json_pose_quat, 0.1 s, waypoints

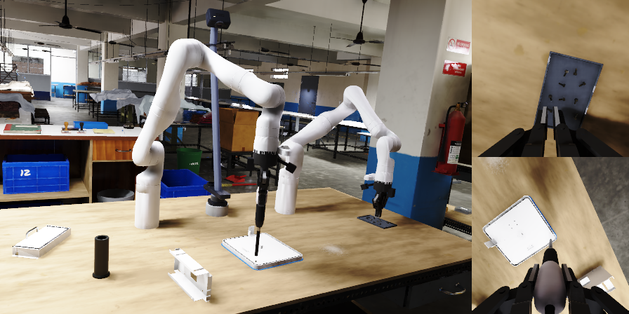R 501 -100 231, 1 0 -100, 87 -50 0, 34. L 324 648 59, 0 0 -100, -32 95 0, 8. Camera 1456 -725 551, -86 47 -18, 47 88 8
{"right": {"position": [0.501, -0.100, 0.231], "rotation": [0.001, 0.865, 0.502, 0.003], "gripper": 0.034}, "left": {"position": [0.324, 0.648, 0.059], "rotation": [0.001, 0.163, -0.987, -0.001], "gripper": 0.008}}

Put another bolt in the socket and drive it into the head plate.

{"right": {"rotation": [0.000, 0.865, 0.502, 0.000], "gripper": 0.000}, "left": {"position": [0.323, 0.649, 0.058], "rotation": [0.003, 0.163, -0.987, 0.001], "gripper": 0.009}}
